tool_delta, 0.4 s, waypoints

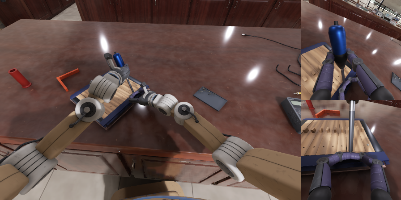R -87 513 471, -66 41 64, 69 0 72, 0, tips 0 -5 130, 0 4 130. L -105 368 508, 16 31 94, 93 -38 -4, 25, tips 0 -8 150, 0 -50 156. Base. Head -8 50. Camera 543, 0 77 64, 100 0 0

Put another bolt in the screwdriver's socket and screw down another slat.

R501500501499500501501t500502499i500496496 L492501500500499500481t501446449i499575484 B500499500 E500500
